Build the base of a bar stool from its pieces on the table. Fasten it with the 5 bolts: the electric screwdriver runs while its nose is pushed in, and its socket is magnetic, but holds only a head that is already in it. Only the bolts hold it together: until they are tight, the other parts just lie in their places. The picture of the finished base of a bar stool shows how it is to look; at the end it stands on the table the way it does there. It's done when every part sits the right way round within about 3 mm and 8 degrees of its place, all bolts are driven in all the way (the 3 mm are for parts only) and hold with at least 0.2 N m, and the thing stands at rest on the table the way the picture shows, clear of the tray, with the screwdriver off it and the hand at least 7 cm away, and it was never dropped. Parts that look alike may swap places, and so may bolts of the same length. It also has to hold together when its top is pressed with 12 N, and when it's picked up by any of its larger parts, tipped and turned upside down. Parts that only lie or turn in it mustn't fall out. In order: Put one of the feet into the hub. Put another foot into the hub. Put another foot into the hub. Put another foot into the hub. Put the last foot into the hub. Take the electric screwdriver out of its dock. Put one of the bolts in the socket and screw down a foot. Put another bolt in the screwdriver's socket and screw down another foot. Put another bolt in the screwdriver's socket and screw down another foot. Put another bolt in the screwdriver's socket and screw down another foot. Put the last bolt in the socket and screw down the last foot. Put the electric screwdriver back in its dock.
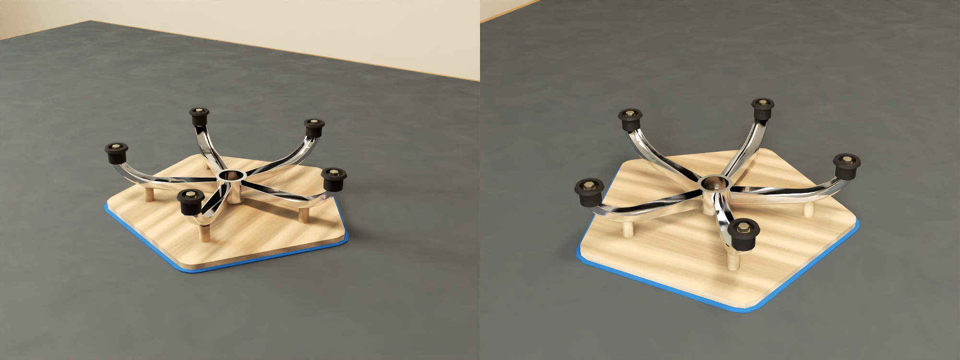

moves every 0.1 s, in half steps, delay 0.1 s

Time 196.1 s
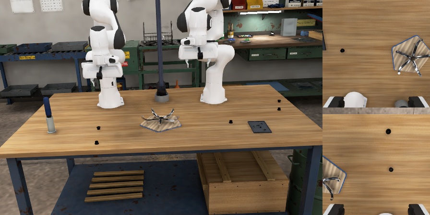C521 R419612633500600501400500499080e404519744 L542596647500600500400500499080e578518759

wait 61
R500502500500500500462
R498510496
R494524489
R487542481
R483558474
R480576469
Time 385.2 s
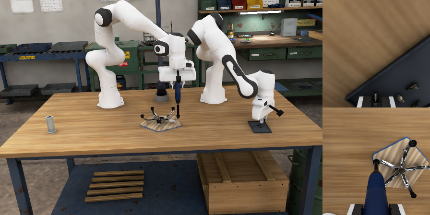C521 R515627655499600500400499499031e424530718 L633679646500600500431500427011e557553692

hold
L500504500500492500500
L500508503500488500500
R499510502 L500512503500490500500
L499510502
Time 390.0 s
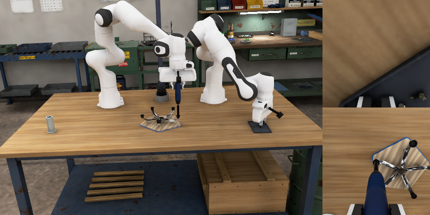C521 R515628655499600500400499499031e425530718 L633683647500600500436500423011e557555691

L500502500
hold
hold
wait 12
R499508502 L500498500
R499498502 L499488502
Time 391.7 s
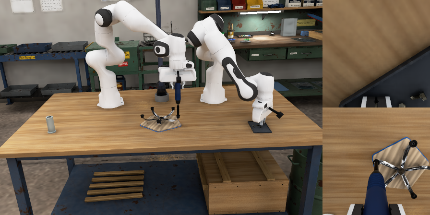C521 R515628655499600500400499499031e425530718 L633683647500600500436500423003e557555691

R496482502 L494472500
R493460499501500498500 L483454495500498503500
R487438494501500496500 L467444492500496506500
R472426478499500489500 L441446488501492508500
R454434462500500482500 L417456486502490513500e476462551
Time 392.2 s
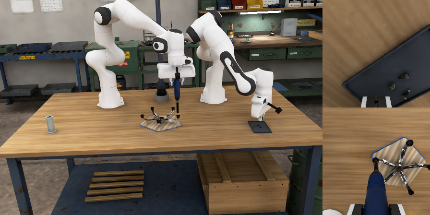C521 R514620655501600501400501499031e423528722 L629674646498600499437498422003e556548697

R435454446501502477500 L401468485502488515500
R428472442501502474500 L397478484503488518500
R425482440500500473500 L395484483501486520500e488478535
R425484440500500473500 L395486480503486521500
R425484440500502476500 L397486481503486521500
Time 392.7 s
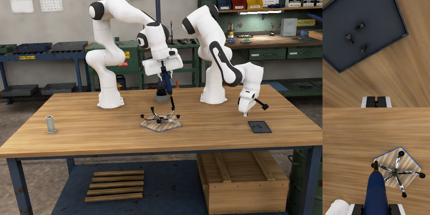C521 R498610642522598501402522499031e415523730 L605666642484599500448491415003e551540708

R427484441499502477500 L401486482504484522500
R437486445499502480500 L404486479504484522500
R446492453500502484500 L408486478506484524500e496494510
R458500460501500490500 L405484478506484524500
R468510470501500493500 L404484479506484524500
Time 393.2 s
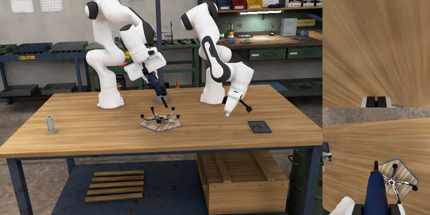C521 R481606627541591501409541500031e411523729 L579662636466594500463486408003e551536713

R486514485 L402486481507484522500
R498512496 L401490482509486524500
R504506501 L401490482509486524500e489506498
R501502498498500499500 L402488481509486524500
L401484480509486524500
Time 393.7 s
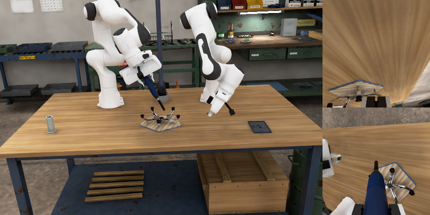C521 R478609623544590501410544500031e410524726 L553659631448585500479487403003e550536715

R500498500 L402482478510486522500
L402484481508488521500e483510498
L403486484508488521500
L403488487508490518500
L408490486508490518500
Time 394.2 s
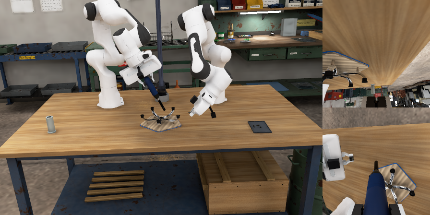C521 R478609623544590501410544500031e410524726 L527655626432574500493493400003e546539714

L414492491508492515500
L426494494505494512500e479514500
L436498494503496508500
L447502494
L461502495500498503500
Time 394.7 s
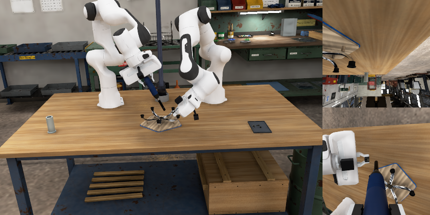C521 R478609623544590501410544500031e410524726 L505653624424565500500500400003e541542714

L474502499
L490502499
L497500500
hold
hold
hold
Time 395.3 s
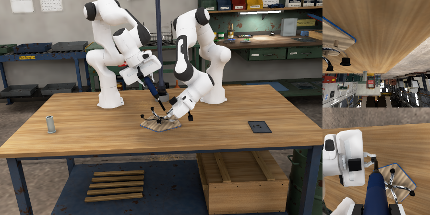C521 R478609623544590501410544500031e410524726 L500654623423564499501500400003e540543714

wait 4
R502500501
R508508499
R516514500
R513514501
R507508501 L500498500
R503508500
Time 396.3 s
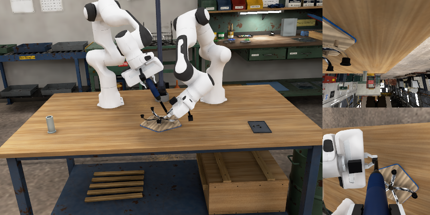C521 R480612623544590501410544500031e410524724 L500654623423564499501500400003e540543714

R504508498
R504508498
R504510498
R504510501
R504510501
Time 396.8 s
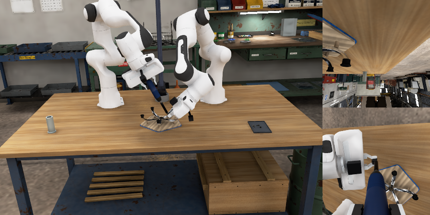C521 R481613623544590501410544500031e410525723 L500654623424565499501500400003e540543714

hold
hold
R499498502
R496492502
R497492500
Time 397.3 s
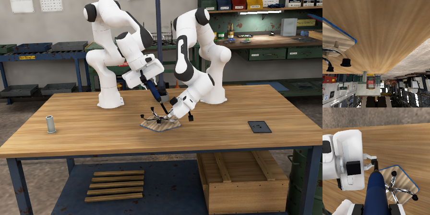C521 R480614623544590501410544500031e410525723 L500654623423564499501500400003e540543714

hold
hold
hold
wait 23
L500502500500500500523
hold
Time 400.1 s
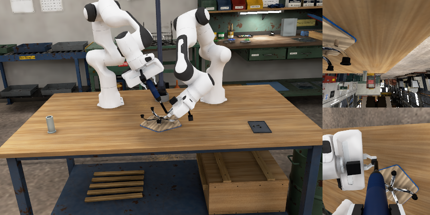C521 R480613623544590501410544500031e410525723 L500653623423564499501500400003e540543714

hold
hold
hold
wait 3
L503498500
L511492499
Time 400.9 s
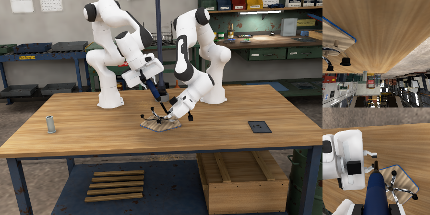C521 R480613623544590501410544500031e410525723 L500654623423564499501500400026e540543714

L527484500
L547478498498502499500
R502498504 L567480500495504496485
R507496514 L584490504489508491500e523480507
R516496527500500503500 L593502512485514487500
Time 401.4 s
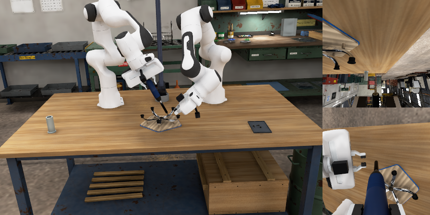C521 R480613623544590501410544500031e410525723 L511649623424566499499497400014e544539714

R524498545501500508500 L593514512483518483500
R531500565499498513500 L591520511482520481500
R538500581500498516500 L587520510482522481500e507498498
R541498589500500521500 L586516509483522480500
R544496592500500524500 L583514509482524479500
